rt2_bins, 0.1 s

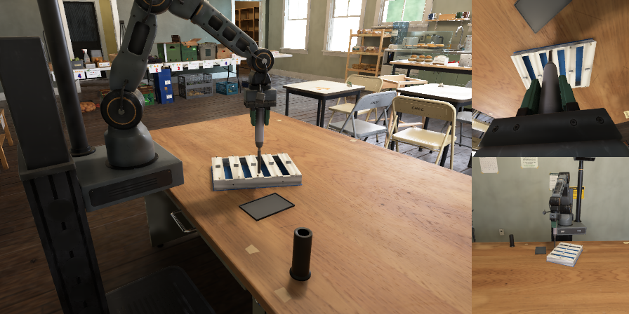R 435 -155 242, 0 0 -100, -89 46 0, 30. Base. Camera -169 -914 514, 52 77 -38, 83 -56 -2

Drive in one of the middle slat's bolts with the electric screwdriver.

0 127 128 127 128 128 128 252 128 128 128
